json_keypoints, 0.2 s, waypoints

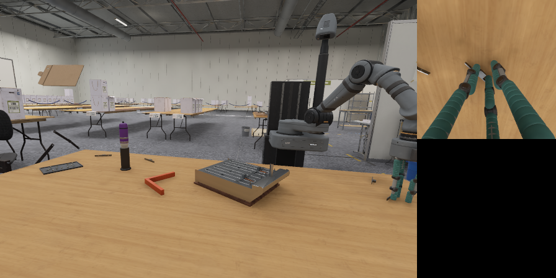R 533 287 776, 0 0 -100, 71 71 0, 29. Base. Camera 1293 -252 1086, -96 -19 -19, -19 98 2
{"arm": {"points": [532.5, 287.8, 895.7, 515.7, 270.0, 775.7, 550.3, 304.7, 775.7]}, "base": [0.0, 0.0, 0.000]}

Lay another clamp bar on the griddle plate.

{"arm": {"points": [531.3, 286.5, 895.9, 514.5, 268.9, 775.8, 549.2, 303.6, 775.9]}}
